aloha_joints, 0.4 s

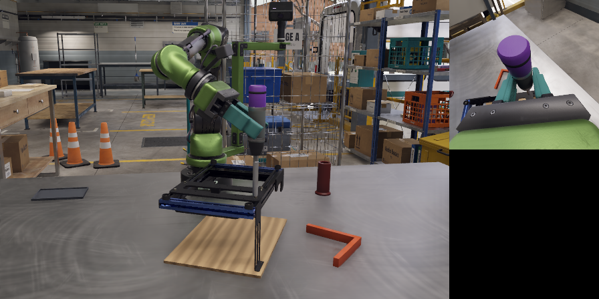R joints 41 33 -28 75 44 96 49, 422 -364 286, 79 26 -56, 32 -95 2, 35. Camera 859 -1052 431, -58 78 -22, 80 60 0
[0.723, 0.583, -0.486, 1.310, 0.771, 1.668, 0.853, 0.37]

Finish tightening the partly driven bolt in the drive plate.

[0.723, 0.583, -0.485, 1.318, 0.775, 1.664, 0.847, 0.28]
